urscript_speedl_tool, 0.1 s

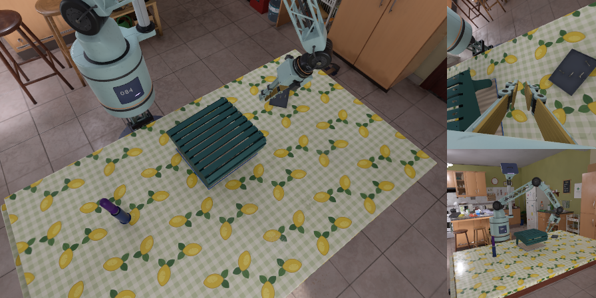R 206 918 821, -45 87 17, 88 41 26, 20. Base. Camera 1050, 0 87 50, 100 0 0

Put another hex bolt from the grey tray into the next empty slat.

speedl(in_tool([0.041, 0.146, 0.054, 0.19, 0.46, -1.12]), a=5)
rq_move(225)
set_base([0.000, 0.000, 0.00])
